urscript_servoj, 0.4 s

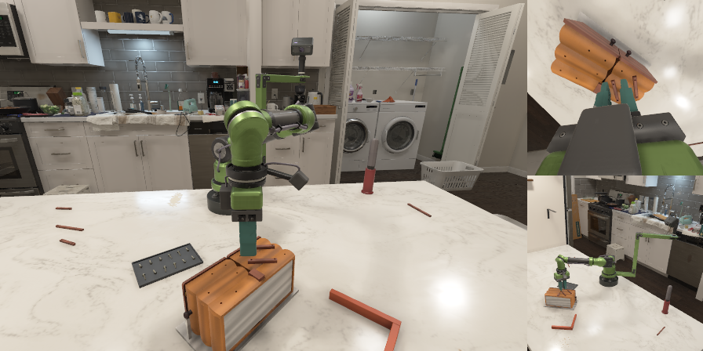R joints -6 68 -92 86 30 114 21, 361 -301 143, 0 0 -100, -65 76 0, 21. Camera 634 -599 417, -59 74 -33, 78 62 0
servoj([-0.0979, 1.1823, -1.5981, 1.4980, 0.5309, 1.9842, 0.3598])
rq_move(199)

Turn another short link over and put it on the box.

servoj([0.0290, 1.1279, -1.6114, 1.6142, 0.5011, 1.9346, 0.2521])
rq_move(178)
